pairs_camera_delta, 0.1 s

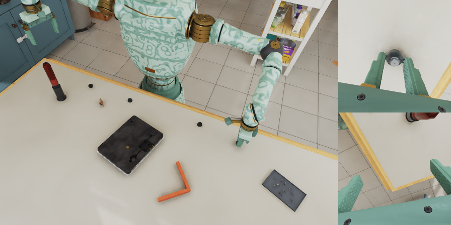R -557 -345 1045, -4 63 78, -56 63 -54, 110. L 320 130 1053, -4 63 78, 36 -72 60, 30. Base. Camera 1671, 4 -63 -78

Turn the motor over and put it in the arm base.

R: position x=+0 y=+0 z=+0 | L: position x=+0 y=+0 z=+0 rotation rx=+0.1 ry=-0.3 rz=-0.3 grip=-3 | base forward=+0 left=+0 turn_left=+0.0
